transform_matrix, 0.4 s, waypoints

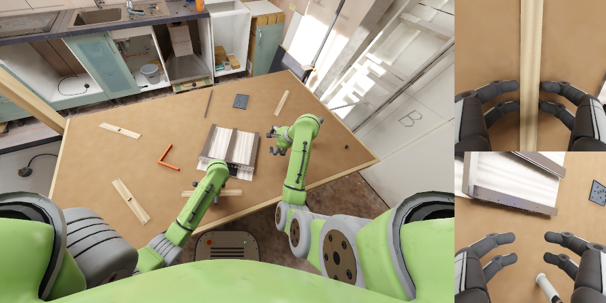R 549 -231 900, 40 14 -91, 92 -2 40, 42, tips 18 -29 131, 18 29 131, -18 28 130, -18 -28 130. L 340 79 762, -1 17 -98, 100 3 0, 32, tips 18 24 131, 18 -24 130, -18 -24 131, -18 24 131. Base. Head 0 58. Camera 101 -1 1534, 53 0 -85, 0 -100 0
right matrix: -0.039 0.917 0.397 0.549 0.989 -0.020 0.144 -0.231 0.140 0.398 -0.907 0.900; gripper: 0.042; thumb: 0.018 -0.029 0.131; index: 0.018 0.029 0.131; middle: -0.018 0.028 0.130; ring: -0.018 -0.028 0.130
left matrix: -0.031 0.999 -0.008 0.340 0.984 0.032 0.175 0.079 0.175 -0.003 -0.985 0.762; gripper: 0.032; thumb: 0.018 0.024 0.131; index: 0.018 -0.024 0.130; middle: -0.018 -0.024 0.131; ring: -0.018 0.024 0.131
base: 0.000 0.000 0.000
head: 0.000 1.011

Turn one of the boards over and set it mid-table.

right matrix: -0.039 0.917 0.397 0.549 0.989 -0.020 0.144 -0.231 0.140 0.399 -0.906 0.900; middle: -0.018 0.029 0.130; ring: -0.018 -0.029 0.130
left matrix: -0.030 1.000 -0.007 0.340 0.984 0.031 0.176 0.078 0.176 -0.002 -0.984 0.762; gripper: 0.021; thumb: 0.018 0.020 0.131; index: 0.018 -0.016 0.130; middle: -0.018 -0.019 0.130; ring: -0.018 0.019 0.130
